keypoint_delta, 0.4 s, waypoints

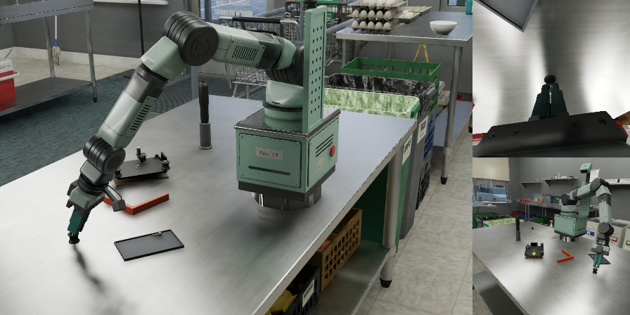R -404 671 1336, -42 90 12, -31 -2 -95, 8. Camera 713, -1 35 94, 100 2 0

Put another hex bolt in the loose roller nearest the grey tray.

R501502499499500496502500505
